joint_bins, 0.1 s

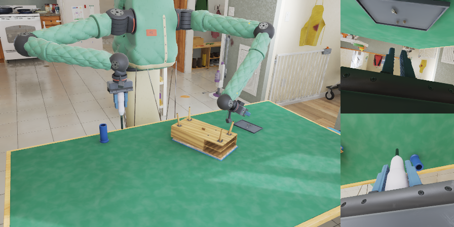R joints 66 74 -75 123 -101 87 49, 608 -403 230, -1 0 -100, -1 -100 0, 35. L joints 90 31 -131 100 68 -108 -12, 694 327 87, -5 86 -50, -100 -5 1, 13. Torso joints 759. Base. Camera 1829 -773 766, -81 42 -42, 45 89 2

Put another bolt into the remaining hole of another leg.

128 128 128 128 128 128 128 1 124 127 127 125 126 129 130 38 128 128 128 128
